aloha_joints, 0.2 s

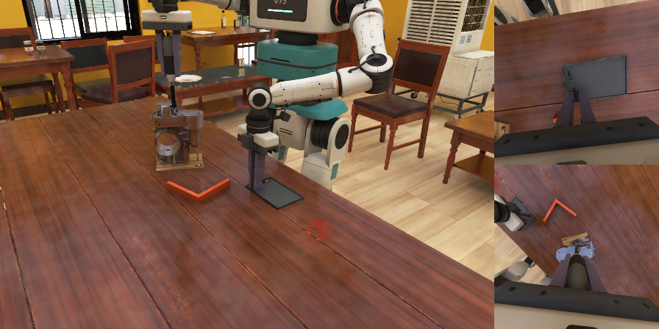R joints 99 18 -88 72 -83 97 24, 539 -89 305, 1 0 -100, 50 -87 0, 30. L joints 57 36 -79 87 -117 79 -142, 482 193 16, 3 -1 -100, 22 98 0, 13. Torso joints 409. Base. Camera 1214 818 553, -67 -60 -44, -67 74 1
[1.000, 0.633, -1.374, 1.519, -2.044, 1.374, -2.483, 0.10, 1.732, 0.319, -1.532, 1.254, -1.456, 1.693, 0.424, 0.24, 0.409, 0.000, 0.000, 0.000]

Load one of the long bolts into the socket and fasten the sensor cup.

[1.000, 0.628, -1.374, 1.512, -2.045, 1.372, -2.485, 0.10, 1.726, 0.320, -1.534, 1.255, -1.461, 1.687, 0.423, 0.00, 0.409, 0.000, 0.000, 0.000]
